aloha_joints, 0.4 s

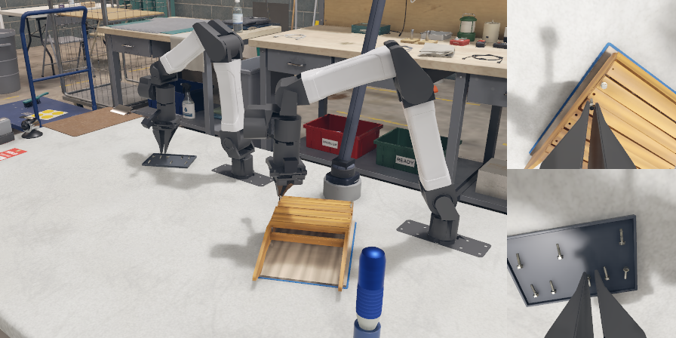R joints -85 6 118 54 89 64, 125 -571 37, 2 -4 -100, 51 -86 4, 9. L joints 54 18 91 70 90 103, 244 -24 93, 3 -3 -100, -75 66 -4, 6. Camera 1151 657 618, -71 -59 -38, -64 77 -2
[0.942, 0.308, 1.581, 1.216, 1.577, 1.797, 0.08, -1.486, 0.104, 2.056, 0.941, 1.555, 1.124, 0.12]

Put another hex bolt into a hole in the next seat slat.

[0.944, 0.303, 1.587, 1.213, 1.577, 1.799, 0.03, -1.565, 0.120, 2.059, 0.915, 1.573, 1.123, 0.12]
